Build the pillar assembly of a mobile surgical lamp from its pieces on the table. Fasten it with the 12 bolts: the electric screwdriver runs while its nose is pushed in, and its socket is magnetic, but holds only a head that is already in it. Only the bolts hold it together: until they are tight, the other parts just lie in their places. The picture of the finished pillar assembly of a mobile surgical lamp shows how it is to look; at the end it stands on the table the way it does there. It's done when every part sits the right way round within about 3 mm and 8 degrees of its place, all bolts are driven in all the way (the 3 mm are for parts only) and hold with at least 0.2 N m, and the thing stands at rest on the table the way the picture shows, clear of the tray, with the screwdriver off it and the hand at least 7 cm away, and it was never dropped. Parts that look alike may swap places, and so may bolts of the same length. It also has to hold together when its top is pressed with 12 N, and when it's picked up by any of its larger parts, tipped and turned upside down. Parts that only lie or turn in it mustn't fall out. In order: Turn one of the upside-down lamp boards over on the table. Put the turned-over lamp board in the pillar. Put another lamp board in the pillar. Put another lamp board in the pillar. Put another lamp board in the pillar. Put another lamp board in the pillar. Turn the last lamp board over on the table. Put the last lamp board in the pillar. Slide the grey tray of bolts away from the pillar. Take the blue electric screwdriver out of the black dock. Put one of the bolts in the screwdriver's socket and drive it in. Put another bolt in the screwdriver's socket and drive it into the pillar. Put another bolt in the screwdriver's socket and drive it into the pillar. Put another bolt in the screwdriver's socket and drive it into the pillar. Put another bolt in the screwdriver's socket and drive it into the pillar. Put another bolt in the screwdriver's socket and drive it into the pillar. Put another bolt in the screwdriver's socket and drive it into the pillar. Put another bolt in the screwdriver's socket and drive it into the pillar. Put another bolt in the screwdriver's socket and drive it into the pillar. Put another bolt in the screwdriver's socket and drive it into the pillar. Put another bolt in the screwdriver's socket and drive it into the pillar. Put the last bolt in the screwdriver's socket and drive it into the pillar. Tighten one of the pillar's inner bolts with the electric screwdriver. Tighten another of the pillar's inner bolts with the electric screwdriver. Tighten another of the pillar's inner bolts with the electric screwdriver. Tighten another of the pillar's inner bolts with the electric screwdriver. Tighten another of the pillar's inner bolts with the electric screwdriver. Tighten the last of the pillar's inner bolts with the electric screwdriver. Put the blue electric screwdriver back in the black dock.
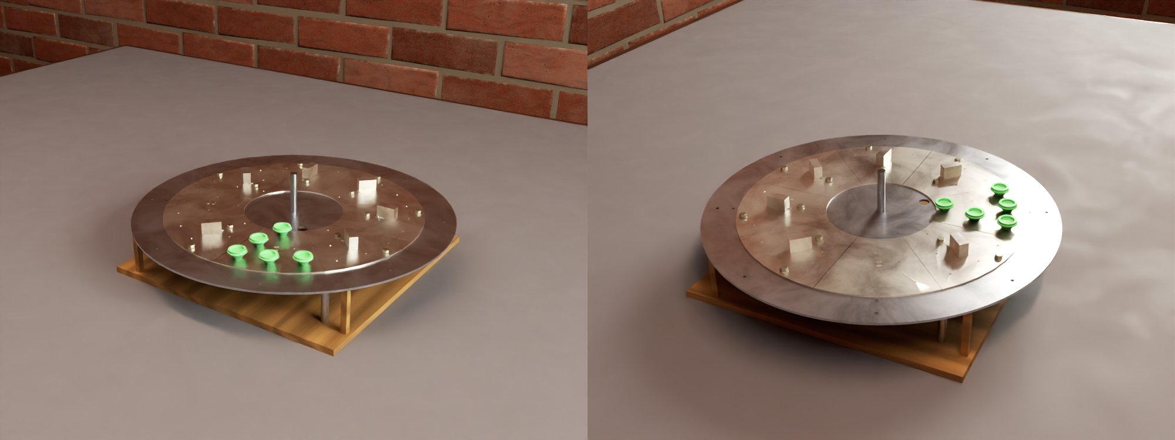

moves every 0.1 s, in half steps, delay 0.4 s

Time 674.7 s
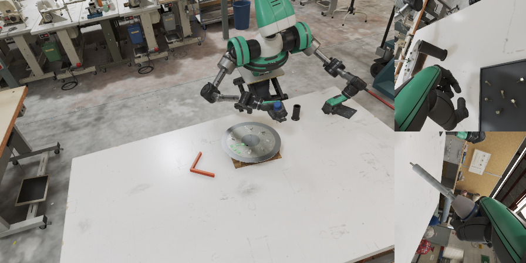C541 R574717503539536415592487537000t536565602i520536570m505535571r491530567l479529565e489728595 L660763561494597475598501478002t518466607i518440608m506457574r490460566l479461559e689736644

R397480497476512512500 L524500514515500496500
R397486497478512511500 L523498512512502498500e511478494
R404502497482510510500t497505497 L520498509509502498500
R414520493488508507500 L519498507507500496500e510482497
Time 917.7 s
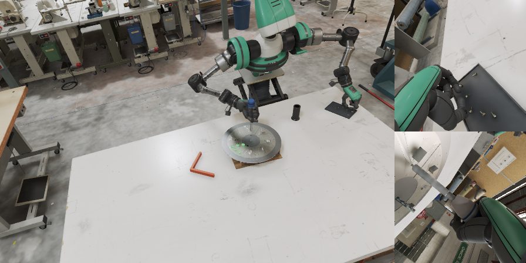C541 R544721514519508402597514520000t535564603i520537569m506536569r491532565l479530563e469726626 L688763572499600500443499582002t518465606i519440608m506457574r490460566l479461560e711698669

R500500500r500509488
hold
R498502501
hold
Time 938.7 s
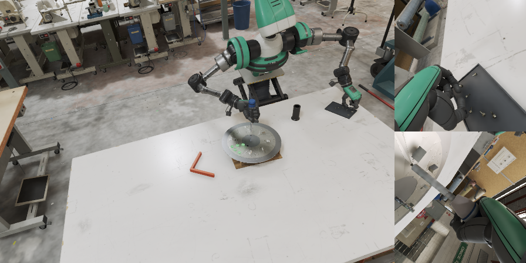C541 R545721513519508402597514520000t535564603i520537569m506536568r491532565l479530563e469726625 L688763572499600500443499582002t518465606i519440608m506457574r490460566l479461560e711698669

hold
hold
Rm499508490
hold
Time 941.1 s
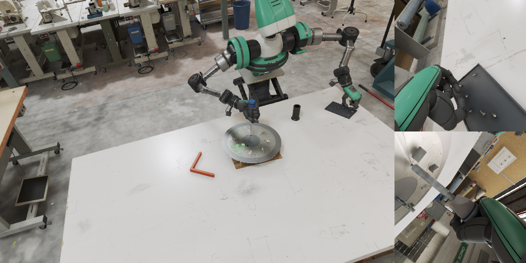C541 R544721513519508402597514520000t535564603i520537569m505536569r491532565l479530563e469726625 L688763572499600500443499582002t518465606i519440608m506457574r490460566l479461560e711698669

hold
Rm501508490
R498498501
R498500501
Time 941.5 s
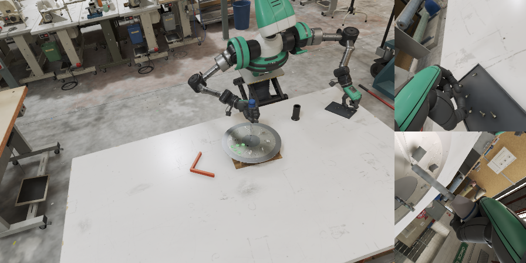C541 R544721513519508402597514520000t535564603i520537569m505536569r491532565l479530563e469726625 L688763572499600500443499582002t518465606i519440608m506457574r490460566l479461560e711698669

R500502500
Ri501507489
R500502500m500508490
R500500500
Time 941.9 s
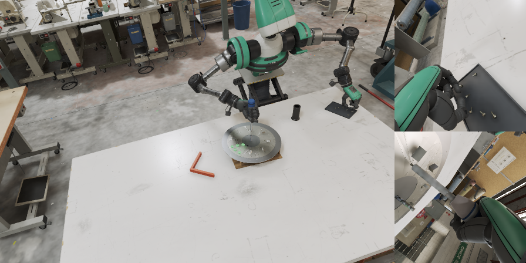C541 R544721514519507402597514519000t535564603i520537569m506536569r491532565l479530563e469727626 L688763572499600500443499582002t518465606i519440608m506457574r490460566l479461560e711698669

hold
Rm499508490
R500500500
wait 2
Rr498509488
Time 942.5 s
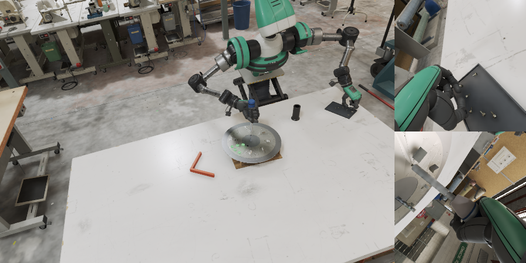C541 R544721513518508402597513519000t535564603i520537569m505536569r491532565l479530563e469727626 L688763572499600500443499582002t518465606i519440608m506457574r490460566l479461560e711698669

R500506500
R502510499
R500512497
R500512497
Rr499509489e501504502
Rm500508489
hold
R500508500r500509488
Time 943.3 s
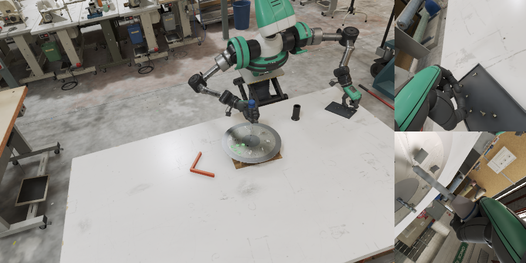C541 R544722513518509402597513519000t535564603i520537569m505536569r490531565l479530563e469727625 L688763572499600500443499582002t518465606i519440608m506457574r490460566l479461560e711698669

hold
Ri502507489m501508489
hold
hold
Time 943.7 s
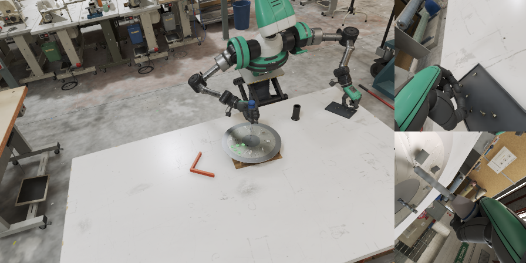C541 R544722513518509402597513520000t535564603i520537569m505536569r490532565l479530563e469726625 L688763572499600500443499582002t518465606i519440608m506457574r490460566l479461560e711698669

hold
R500506500
R500500500i501507489
R500494500
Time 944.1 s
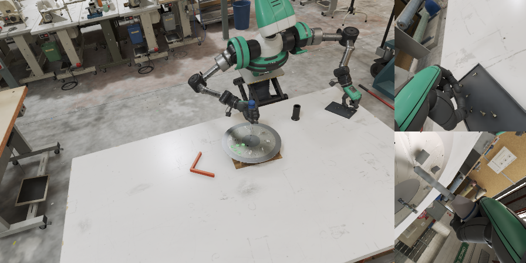C541 R544722513518509402597513519000t535564603i520537569m506536568r491532565l479530563e469726625 L688763572499600500443499582002t518465606i519440608m506457574r490460566l479461560e711698669

Rm500508490
hold
Rr499509488
hold
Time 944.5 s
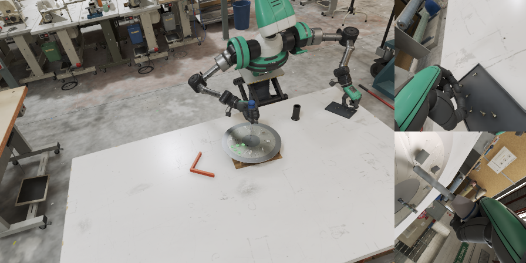C541 R544722513518509402597513519000t535564603i520537569m506536568r491532565l479530563e469726625 L688763572499600500443499582002t518465606i519440608m506457574r490460566l479461560e711698669

R500500500m499508490
hold
hold
hold
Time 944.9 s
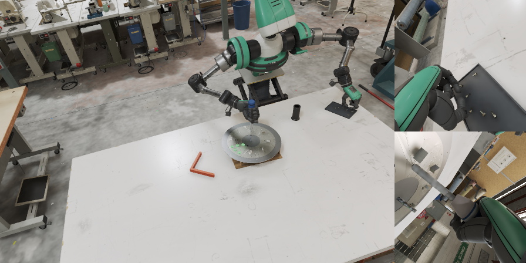C541 R544722513518508402597513519000t535564603i520537569m505536569r491532565l479530563e469726625 L688763572499600500443499582002t518465606i519440608m506457574r490460566l479461560e711698669

Ri500507489
R506500501498500507500
R521500506497500518500
R535502510493500529500
R537504511493498532500
R533504509495498528500e498466473
R521502506497500518500i501507489
R510498502498500510500m500508489
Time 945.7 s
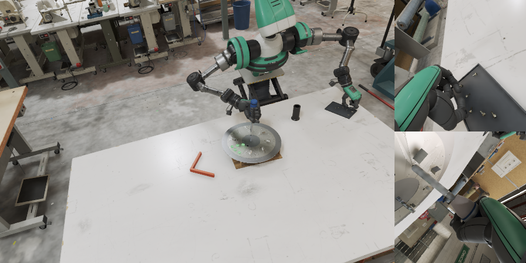C541 R547722514517509402596522519000t535564603i520537569m505536569r491532565l479530563e468722624 L688763572500600500443499582002t518465606i519440608m506457574r490460566l479461560e711698669

R504494502
R494488499502500496500
R479476497505500481500
R468470496507500471500
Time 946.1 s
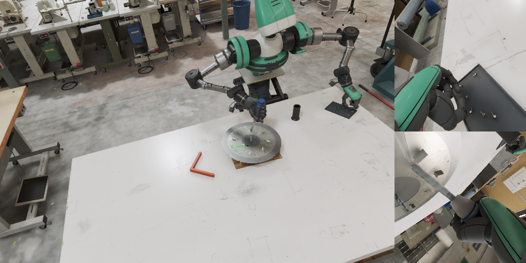C541 R552722515517507402590540518000t535564603i520537569m505536569r491532565l479530563e466714618 L688763572500600500443499582002t518465606i519440608m506457574r490460566l479461560e711697668

R464472494507502468500m501508490
R469478494505502472500e504538523
R482488497503500485500
hold
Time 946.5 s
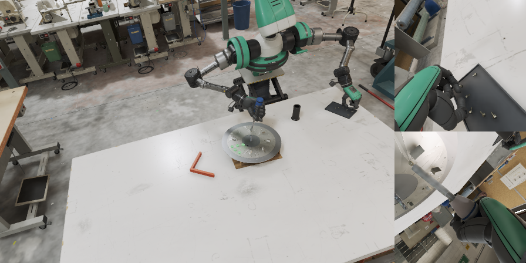C541 R550720515517508402593532519000t535564603i520537569m505536569r491532565l479530563e466712619 L688763572499600500443499582002t518465606i519440608m506457574r490460566l479461560e711697669

Ri501507489
R500498500r498509488
Rm500508489
hold
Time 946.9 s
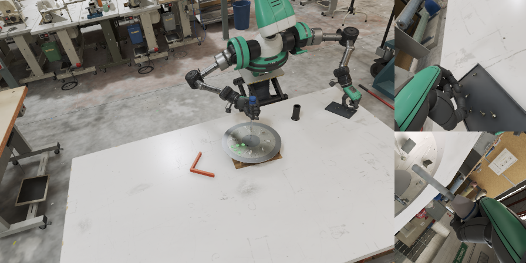C541 R545716514519508402597516520000t535564603i520537569m506536569r491532565l479530563e466718624 L688763572499600500443499582002t518465606i519440608m506457574r490460566l479461560e711698669

Rr499509488
Rm499508490
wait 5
Ri502507489
hold
hold
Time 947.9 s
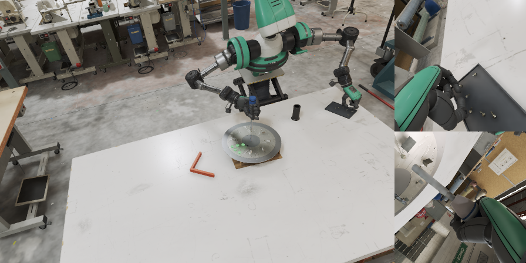C541 R545716514518508402597517519000t535564603i520537569m505536569r491532565l479530563e466718623 L688763572499600500443499582002t518465606i519440608m506457574r490460566l479461560e711698669

Rm500508489
Ri501507489
hold
hold
hold
hold
Rr500509487
hold
hold
hold
Rm500508490
Rr499509488
Ri500507489
hold
hold
hold
hold
hold
Ri501507489
hold
Rr498509488
hold
hold
Rr499509488
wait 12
L495502497500508500500
Ri502507489 L491506492500516500500
L490510490500516500500
Rr500509488 L492512494500512500500
L496512498
Ri501507489 L498510501
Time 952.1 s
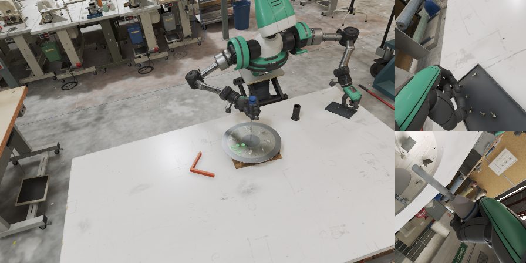C541 R545716514518508402597517519000t535564603i520537569m505536569r491532565l479530563e466718623 L688763571499600500446499584002t518465606i519440608m506457574r490460566l479461560e711698668

Rr499509488
hold
hold
hold
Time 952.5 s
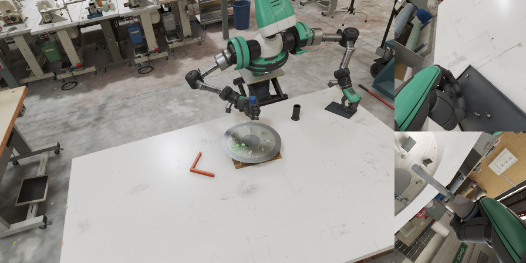C541 R545716513518508402597517519000t535564603i520537569m506536569r491532565l479530563e466718623 L686766570500600501452499588002t518465606i519440608m506457574r490460566l479461560e711698668

hold
hold
L500502500t499501501
Li499500501
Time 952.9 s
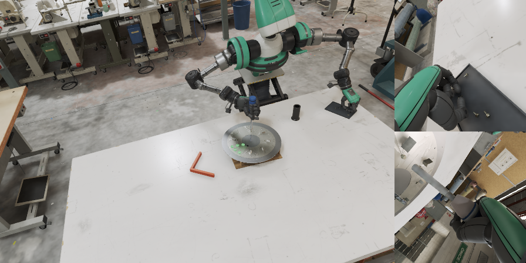C541 R545716514518508402597517519000t535564603i520537569m506536569r491532565l479530563e466718623 L686766570500600501452499588002t518465606i519440608m506457574r490460566l479461560e711699667

Ri500507489 L501502502
L501502502500502500500
L501504502
L501504502500500500500
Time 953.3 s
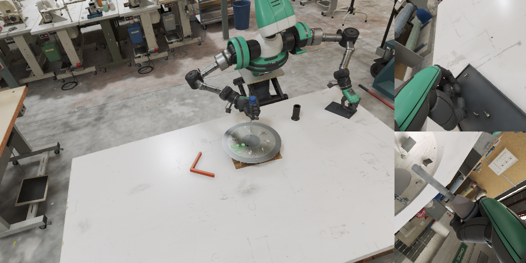C541 R545716514518508402597517519000t535564603i520537569m506536569r491532565l479530563e466718623 L686766570500600501452499588002t517466606i519441607m506457574r490460566l479461560e711699667

Rr498509488 Li499499501
Lt501500500
hold
Ri501507489l499509485 Lt500495500i500505501
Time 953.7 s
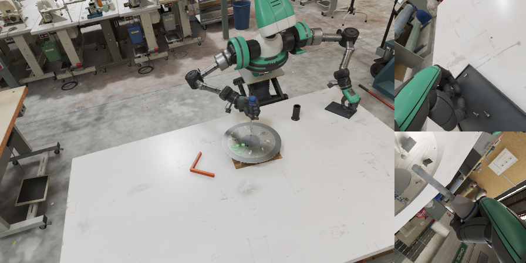C541 R545716514518507402597517519000t535564603i520537569m505536569r491532565l479530563e466718623 L686766570500600500453500588002t517466607i518441608m506457574r490460566l479461560e711699668

L501502502
L500502503i501505500
Rr499509489 Li500505500
Lt500499500
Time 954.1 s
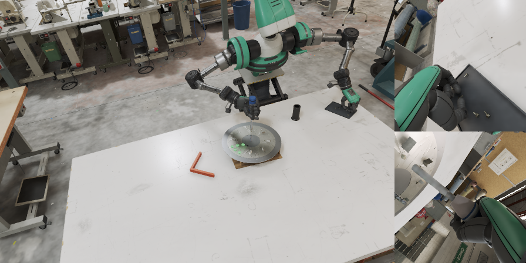C541 R545716514518507402597517519000t535564603i520537569m505536569r490532565l479530563e466718623 L686766570500600500453500588002t517466607i518441608m506457574r490460566l479461560e711699668

L498500501t500497500
Lt500499499i500501499
Lt501497497i501503497m500500498r500500499l500500499
Rl500509486 Lt501496496i501506496m500500497r500500497l501500497
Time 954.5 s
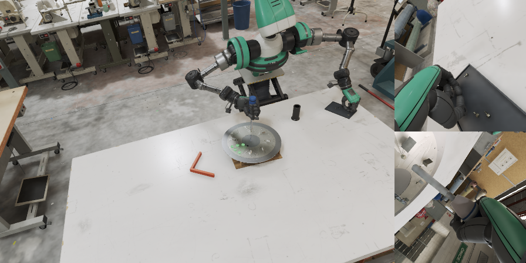C541 R545716514518508402597517519000t535564603i520537569m505536569r490532565l478530562e466718623 L686766570500600500453500588000t517461607i519447608m506457574r490460566l479461560e711699668

Rr500509488 Lt501495497m500500497
L501500502m500500497r500500497l501499497
Lm500500497r500500497e499518506
Re497494500 Lm500500497r500500497l500500498
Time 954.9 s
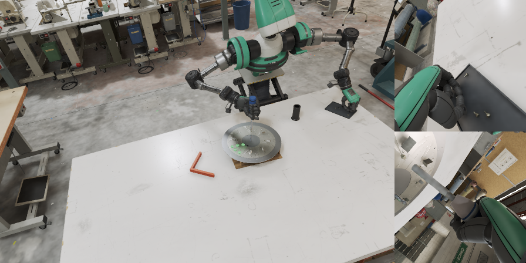C541 R545716514518508402597517519000t535564603i520537569m505536569r491532565l478530562e466718623 L686766570500600500452500588000t517460606i519448608m506457574r490460566l478461560e711699668

Rr499509488 Lm500500497r500500497l500500498
Lm500500497r500500497l500500498
Ri502507488m500507489 Lm500500497l500499498
R513490500504500499500 L497492500500504500500m500500497r500499498l500499498
